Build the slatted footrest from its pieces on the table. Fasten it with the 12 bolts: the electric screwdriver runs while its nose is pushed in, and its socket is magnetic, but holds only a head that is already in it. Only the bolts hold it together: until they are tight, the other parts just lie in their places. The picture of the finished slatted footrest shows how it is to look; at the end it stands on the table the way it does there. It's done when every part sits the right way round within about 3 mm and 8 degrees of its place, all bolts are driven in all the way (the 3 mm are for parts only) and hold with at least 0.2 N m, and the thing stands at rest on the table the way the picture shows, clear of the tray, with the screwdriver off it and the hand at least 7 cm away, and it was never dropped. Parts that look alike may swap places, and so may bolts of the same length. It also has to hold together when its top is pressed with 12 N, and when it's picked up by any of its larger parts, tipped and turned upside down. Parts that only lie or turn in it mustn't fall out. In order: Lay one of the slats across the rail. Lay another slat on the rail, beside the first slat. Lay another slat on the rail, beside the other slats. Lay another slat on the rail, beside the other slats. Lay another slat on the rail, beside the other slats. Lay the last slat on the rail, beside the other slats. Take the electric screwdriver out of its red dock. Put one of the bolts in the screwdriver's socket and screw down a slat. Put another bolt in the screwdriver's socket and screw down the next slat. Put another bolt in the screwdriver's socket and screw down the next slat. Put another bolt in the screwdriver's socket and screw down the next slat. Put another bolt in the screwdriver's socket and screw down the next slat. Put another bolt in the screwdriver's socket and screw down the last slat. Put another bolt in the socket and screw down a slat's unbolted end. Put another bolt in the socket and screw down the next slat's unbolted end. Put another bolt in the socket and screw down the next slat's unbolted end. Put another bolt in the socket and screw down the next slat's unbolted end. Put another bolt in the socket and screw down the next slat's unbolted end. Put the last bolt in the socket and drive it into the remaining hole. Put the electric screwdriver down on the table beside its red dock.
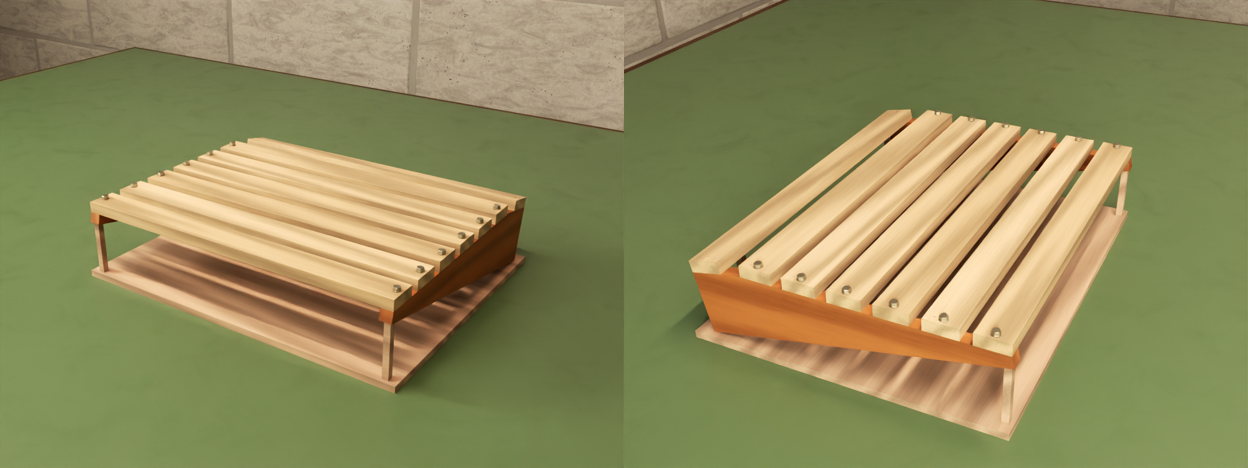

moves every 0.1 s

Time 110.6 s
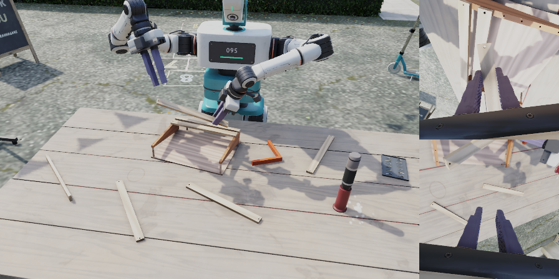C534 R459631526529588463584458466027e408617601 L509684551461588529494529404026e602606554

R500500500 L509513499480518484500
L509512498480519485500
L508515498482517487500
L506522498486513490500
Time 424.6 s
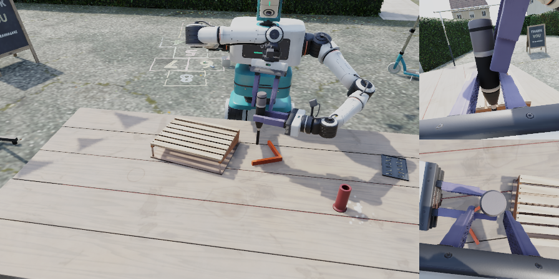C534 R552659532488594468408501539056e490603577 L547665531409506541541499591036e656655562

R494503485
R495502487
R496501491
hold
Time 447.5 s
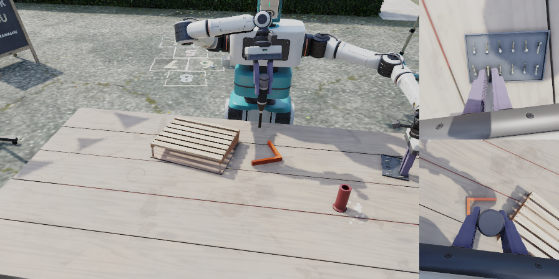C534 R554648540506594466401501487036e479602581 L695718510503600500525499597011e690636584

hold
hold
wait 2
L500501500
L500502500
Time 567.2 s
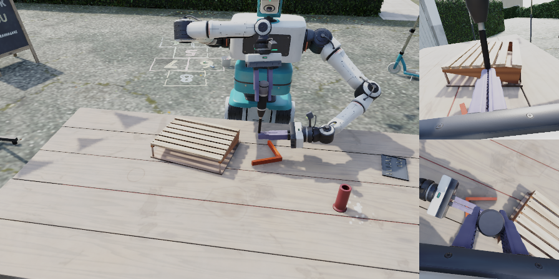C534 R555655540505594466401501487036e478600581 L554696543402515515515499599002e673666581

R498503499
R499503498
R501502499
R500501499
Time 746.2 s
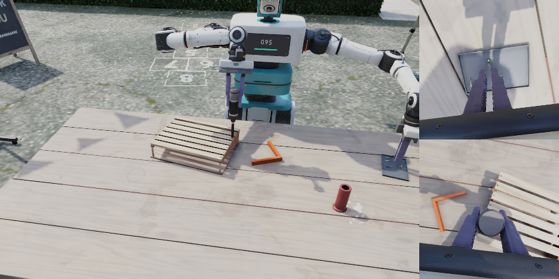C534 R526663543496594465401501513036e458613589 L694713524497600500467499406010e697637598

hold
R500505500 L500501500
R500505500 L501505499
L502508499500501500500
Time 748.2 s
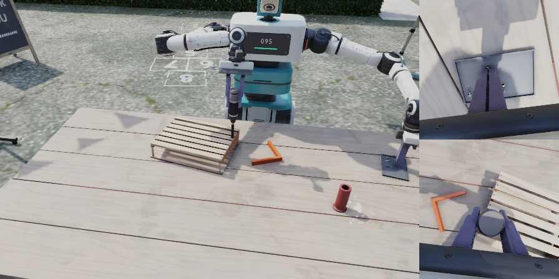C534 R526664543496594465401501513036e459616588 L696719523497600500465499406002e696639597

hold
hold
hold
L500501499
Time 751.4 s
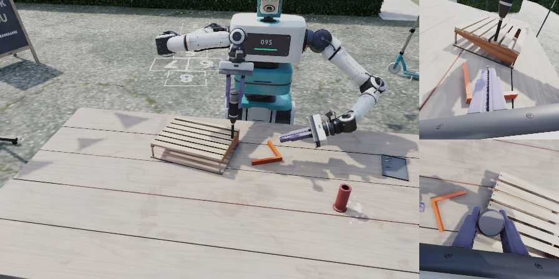C534 R526664543496594465401501513036e459616588 L573698540406533510499468595002e681668593

L453494508479509516500
L460495507482507514500
L471497505488505510500
L483498503493503506500
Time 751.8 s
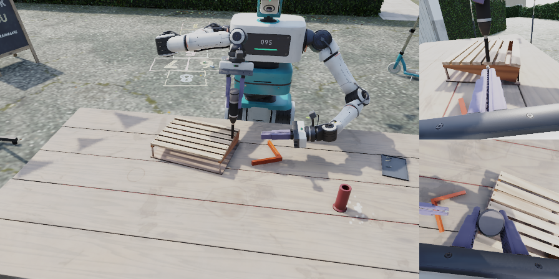C534 R526664543496594465401501513036e459616588 L555696543402515515514495599002e668680592

L492499501496501503500
hold
hold
hold
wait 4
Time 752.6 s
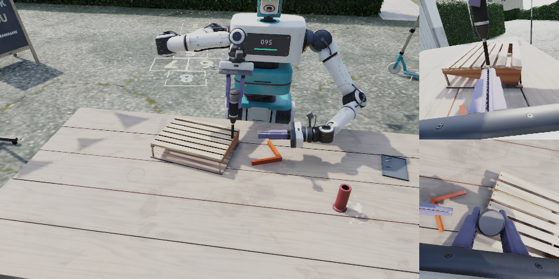C534 R526664543496594465401501513036e459616588 L553696543402513515515499599002e666681592

hold
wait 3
R499502500500497499500
R498498499500493498500
R498497500500494498500
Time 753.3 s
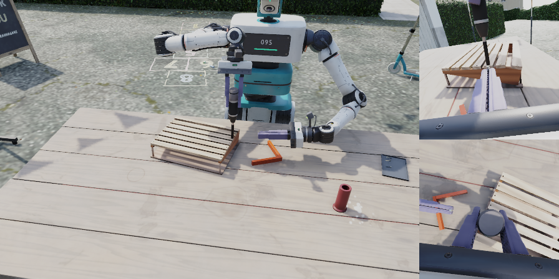C534 R526663543500594465400503508036e457617590 L553696543402513515515499599002e666681592

R499497500
R500495500
R500492500
R500492499
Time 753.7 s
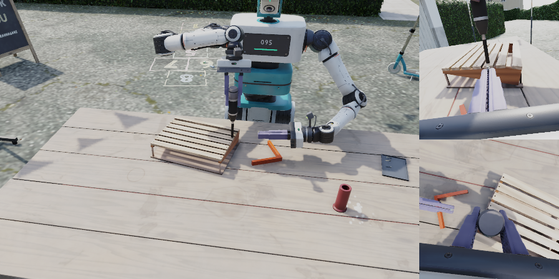C534 R526661543501594465400503507036e456616590 L553696543402513515515499599002e666681592

R500496499
R500498499
hold
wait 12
R500497500
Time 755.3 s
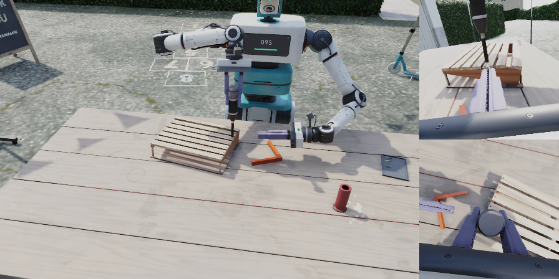C534 R526661542501594465400503507036e456616590 L553696543402513515515499599002e666681592

R501492500
R506486500500499500500
R519482499500496500500
R532480498499493501500
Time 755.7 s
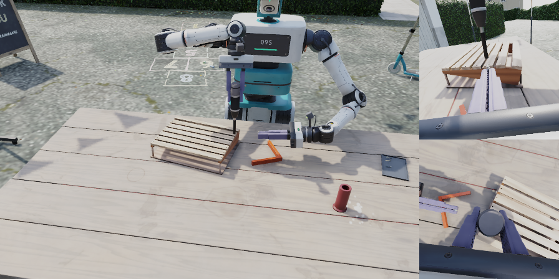C534 R529656542502594465400503504036e460613588 L553696543402513515515499599002e666681592

R542480497499492501500e532482481
R547482496499491501500
R545487496499491500500
R537494496499492500500
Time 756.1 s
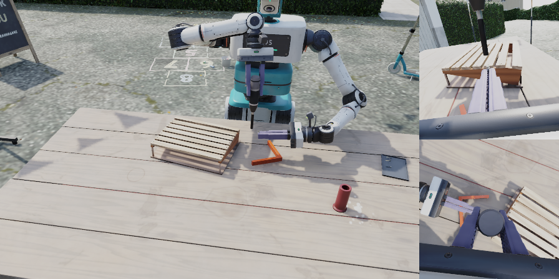C534 R549649541504594465400501491036e475607580 L553696543402513515515499599002e666681592

R521502498
R507508500
R500506500
hold
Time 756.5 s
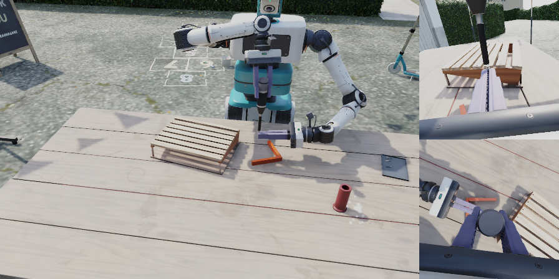C534 R554651540506593465401501488036e479607578 L553696543402513515515499599002e666681592

R500499501501499500500
hold
R500499500500500500500
hold
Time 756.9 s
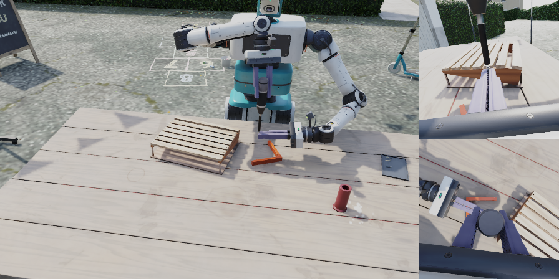C534 R554651540506594465401501487036e479607578 L553696543402513515515499599002e666681592

hold
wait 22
R500500501
R500502501
R500503501
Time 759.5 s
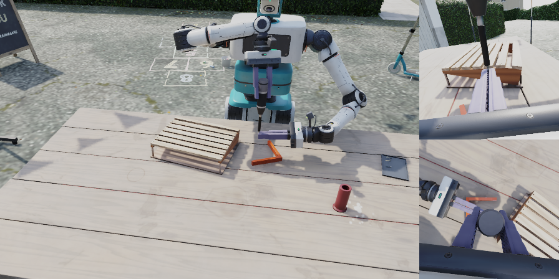C534 R554652540506594465401501487036e479608578 L553696543402513515515499599002e666681592

R500503501
hold
R499501501
R500501501
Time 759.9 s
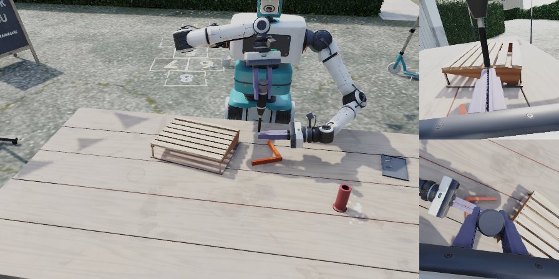C534 R554653540506594465401501487036e478608578 L553696543402514515515499599002e666681592

R501501501 L500498500
R501501501
R500502501
R499504501
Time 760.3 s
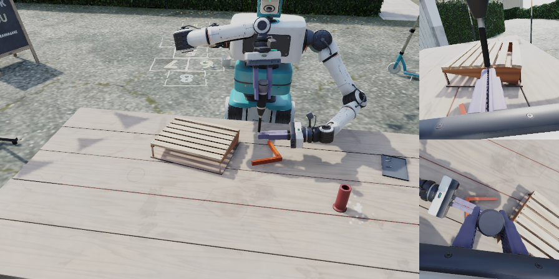C534 R554653541506593465401501487036e478608578 L553696543402514515515499599002e666681592

R499505501
R500505500
R501505499
R501504499
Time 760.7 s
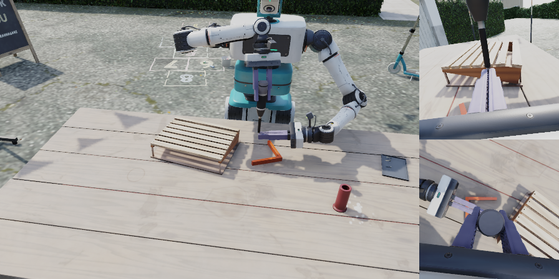C534 R554654540505593465401501487036e478609578 L553696543402515515515499599002e666681592

R499503499
R499502499
R501502499
R502501499
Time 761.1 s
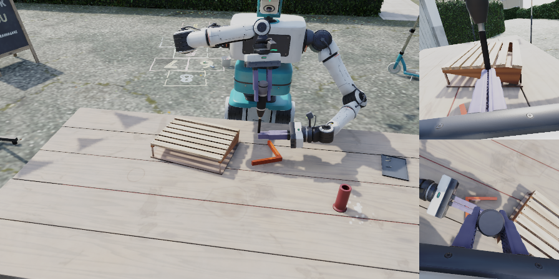C534 R554655540506594466401501487036e478609578 L553696543402514515515499599002e666681592

R501500500
R500498500
R500497501
R500497501
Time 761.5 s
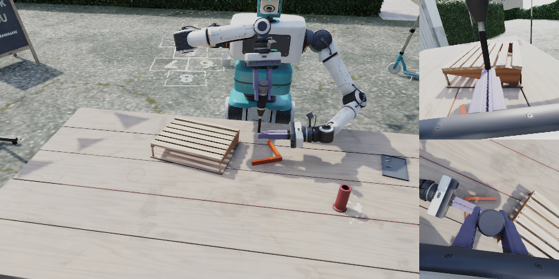C534 R554654540505594465401501487036e479609578 L553696543402514515515499599001e666681592

hold
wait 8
R500499500
hold
L500501500500500500515
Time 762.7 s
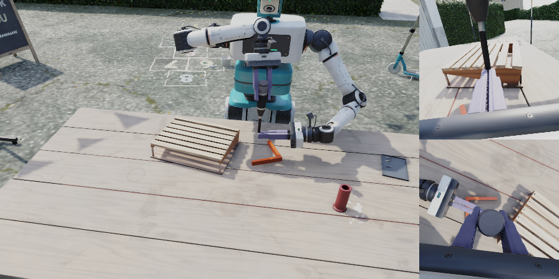C534 R554654540506594465401501487036e479609578 L553696543402513515515499599002e666681592

L500500500500500500508
hold
L500500501
R500496500 L503500500
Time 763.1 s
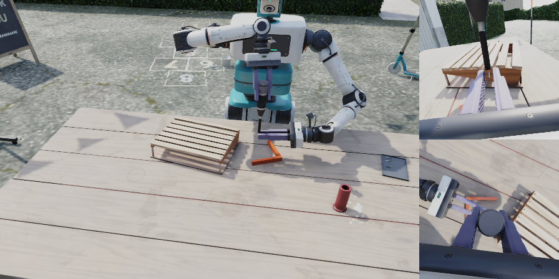C534 R554654540506594465401501487036e478609578 L553696543402513515515499599016e666681592

R500491500 L508500499
R496486500500501500500 L517499497502500498500
R488483498500503500500 L527499495505499496500
R476487495500506500500 L535500493510497492500
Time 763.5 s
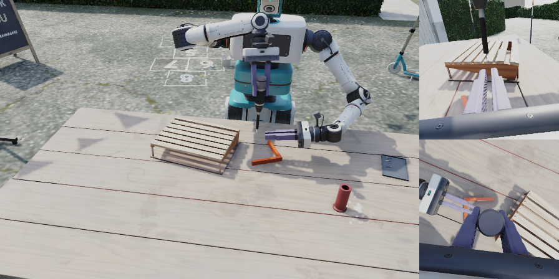C534 R551648539505594465401501490036e478606579 L563696542403517515514493599010e671678593

R462496493500509500500 L539503493517494486500
R454503491499512500500 L542505492521492482500
R451505490500512500500 L543506492523492481500
R457508491500511501500 L544506493523492481500
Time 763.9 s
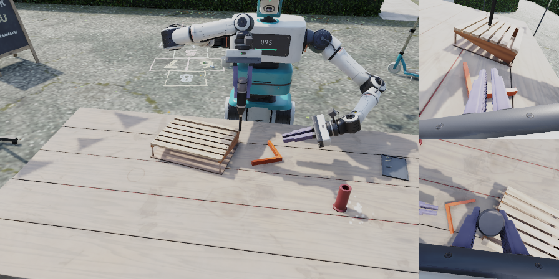C534 R531650535499594465400502507036e466609585 L581698538408538512496461592010e683665594

R467513493500509501500 L544505493523490482500
R479515497500505501500 L544505493522488482500
R490512499500502500500 L543506493521487482500
R498508500 L542506492521485483500
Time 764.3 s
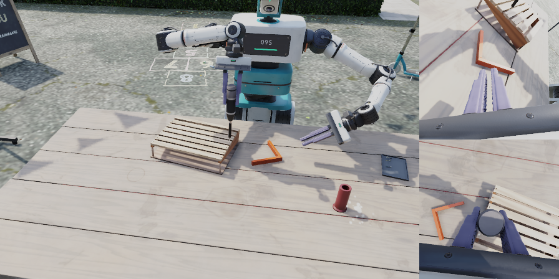C534 R523656534497594465401501513036e460613588 L600700535419557512467438571010e691653594

L542505491520483483500
L542504492519482483500
L541504492517480484500
L540505492516479484500
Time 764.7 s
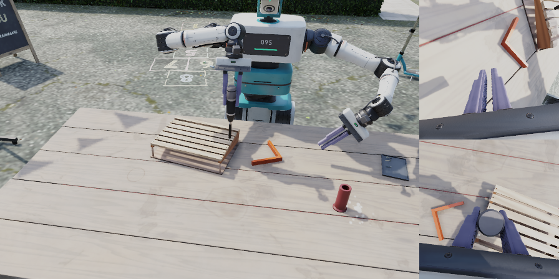C534 R523657533497594465401501513036e459613588 L618702531432573508435435538010e694645596

L539504493515478485500
L539503492515477485500
R500499501 L539503492514477486500
L539504493512476486500
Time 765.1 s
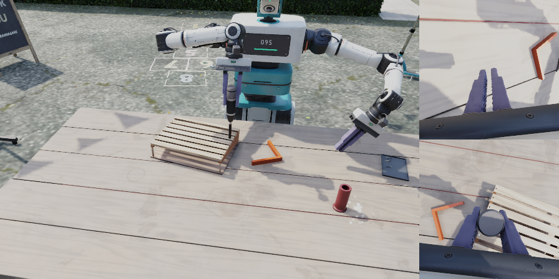C534 R523657534497594465401501513036e459613588 L636704528447585504415447498010e696640597

L538504494511474486500
L537502493510474487500
L538502493510473488500
L537502493508472488500
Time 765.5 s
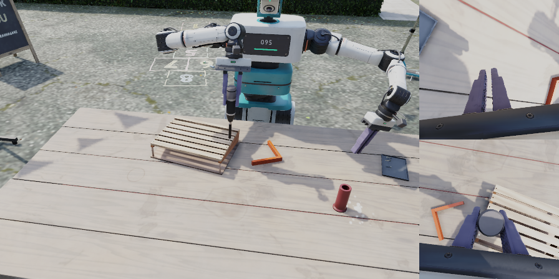C534 R523657534497594465401501513036e459613588 L650705526461592500415464462010e697637599

L537502493507472488500
L536502494506472489500
L536502494506472489500
L536502494506472488500
